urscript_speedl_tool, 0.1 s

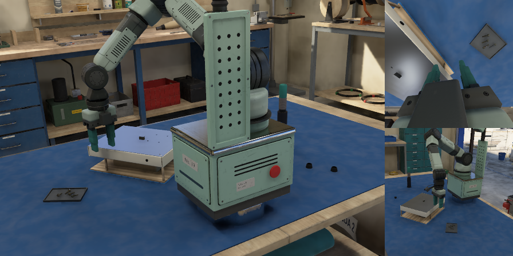R -307 485 1234, 0 100 0, -74 0 -67, 50. Camera 608, -2 34 94, 100 5 0

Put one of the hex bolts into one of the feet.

speedl(in_tool([0.034, 0.222, 0.036, 0.00, 0.00, 0.70]), a=5)
rq_move(121)
